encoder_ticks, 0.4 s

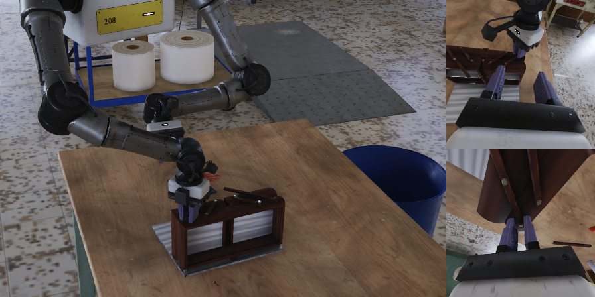R joints 59 19 -98 77 64 -68 125, 498 -72 180, 0 0 -100, 86 50 0, 15. L joints 28 22 -96 115 -43 -81 -94, 341 -25 274, 90 -26 -36, -27 -96 0, 54. Torso joints 583. Base. Camera 1778 -906 1174, -71 52 -46, 58 81 2
2721,2268,936,2929,2772,1279,3472,15,2371,2297,956,3357,1563,1128,983,54,583,0,0,2048

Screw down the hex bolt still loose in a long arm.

2773,2259,852,2930,2825,1330,2868,10,2370,2297,956,3357,1562,1129,984,54,583,0,0,2048
